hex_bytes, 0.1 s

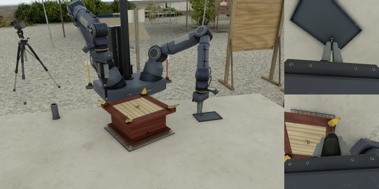R -207 348 1162, 1 100 -1, -72 1 70, 31. L 324 627 1279, -2 100 1, -69 0 -73, 5. Base. Camera 659, -1 37 93, 100 3 0

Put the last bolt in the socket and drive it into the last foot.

7F9804827800800800CE18077FC81E800800800EDC800800800
